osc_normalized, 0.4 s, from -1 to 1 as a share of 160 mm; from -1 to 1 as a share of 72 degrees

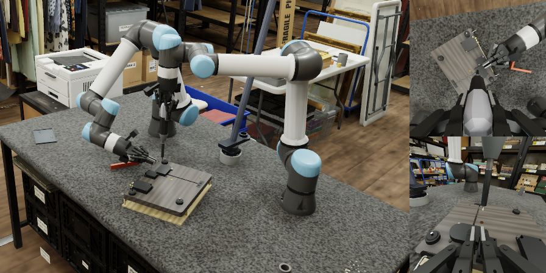R 434 -80 116, -48 84 -27, 85 52 10, 7. L 411 -29 342, 2 -1 -100, -13 -99 0, 32. Camera 1482 1123 1032, -67 -59 -44, -69 72 9

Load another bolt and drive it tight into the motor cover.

[0.097, -0.513, -0.039, 0.001, -0.247, 0.081, 0.80, 0.051, -0.153, -0.228, 0.002, 0.002, 0.369, 0.48]
